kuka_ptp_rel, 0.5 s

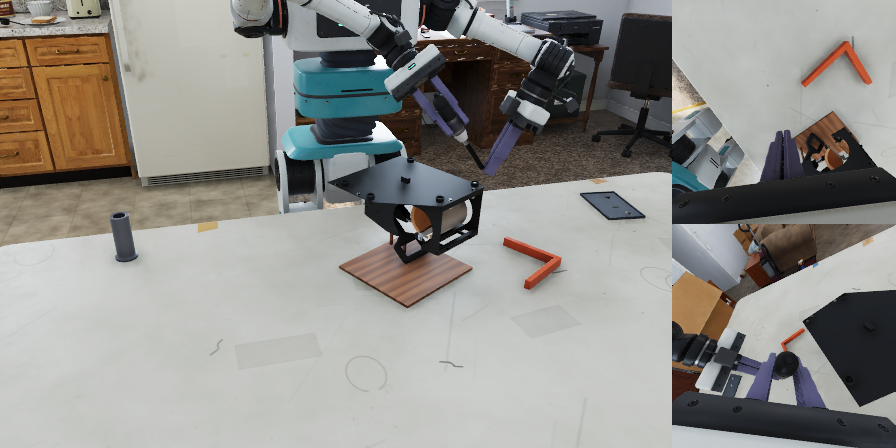R joints 114 4 -111 119 45 -58 150, 433 136 269, 60 47 -65, 1 -82 -58, 30. L joints 49 56 -46 103 92 -91 121, 433 229 161, -6 -40 -91, 99 -12 -1, 2. Torso joints 386. Base. Camera 1528 -378 659, -86 20 -47, 23 97 0

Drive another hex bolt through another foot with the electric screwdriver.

R: PTP_REL {A1 0.10, A2 1.50, A3 -2.88, A4 2.16, A5 -8.03, A6 2.96, A7 -2.07}
R: GRIP(0.9)
L: GRIP(0.0)
